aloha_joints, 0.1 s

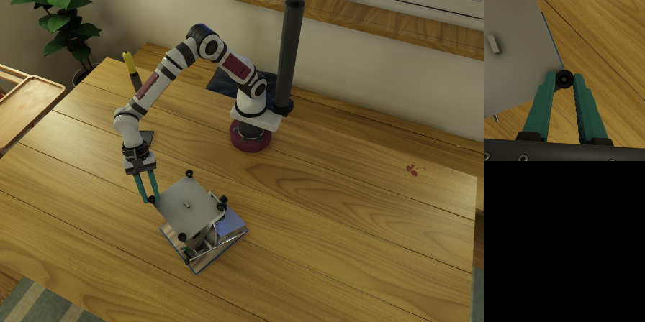R joints 25 29 90 14 61 81, 480 -112 210, 35 28 -89, 64 -77 1, 23. Camera 768 315 1054, -51 -23 -83, -41 91 -1
[0.430, 0.511, 1.568, 0.246, 1.061, 1.422, 0.28]

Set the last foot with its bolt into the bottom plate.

[0.430, 0.511, 1.568, 0.246, 1.061, 1.422, 0.21]
